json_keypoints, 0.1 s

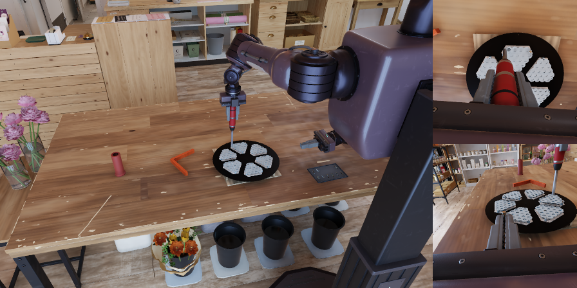R 450 -14 883, 0 99 -13, 100 0 0, 2. L 634 263 956, 0 0 -100, 0 -100 0, 29. Base. Camera -520 563 1644, 80 -16 -58, -20 -98 -1
{"right": {"points": [449.8, -133.1, 897.9, 439.3, -14.1, 882.6, 460.9, -14.1, 882.6]}, "left": {"points": [634.0, 263.7, 1076.3, 634.0, 238.3, 956.4, 634.1, 287.8, 956.2]}, "base": [0.0, 0.0, 0.000]}

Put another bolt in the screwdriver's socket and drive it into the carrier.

{"right": {"points": [450.1, -132.7, 897.6, 440.2, -13.7, 882.2, 460.5, -13.7, 882.2]}, "left": {"points": [633.3, 262.7, 1074.3, 633.4, 253.1, 954.3, 633.3, 273.4, 954.4]}}
